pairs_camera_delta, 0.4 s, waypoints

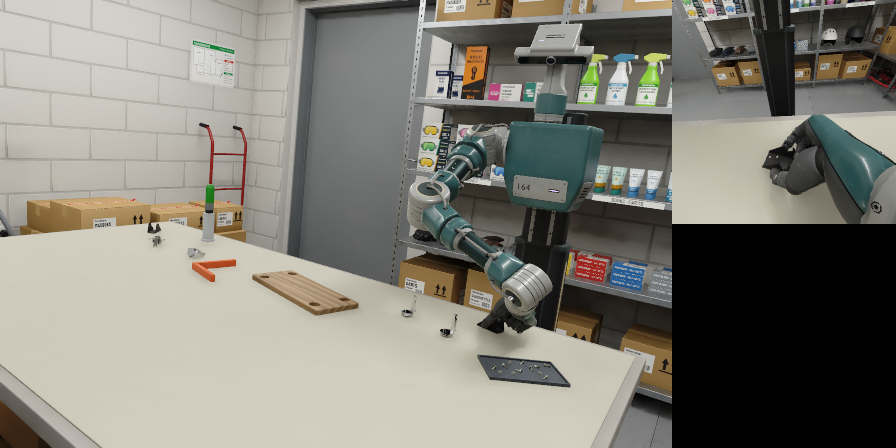R 367 229 1201, -44 62 65, 81 -4 59, 16, tips 15 24 124, 15 66 125, 7 44 67, -10 41 60, -22 41 54. Base. Camera 420, 9 -98 -18

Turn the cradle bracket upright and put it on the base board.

position x=+0 y=+5 z=-1 rotation rx=-0.6 ry=-0.1 rz=+0.2 grip=-16 thumb thumb_x=-1 thumb_y=+4 thumb_z=-1 index index_x=+1 index_y=-7 index_z=-1 middle middle_x=+0 middle_y=+0 middle_z=+0 ring ring_x=+0 ring_y=+0 ring_z=+0 little little_x=+1 little_y=+0 little_z=+0 | base forward=+0 left=+0 turn_left=+0.0
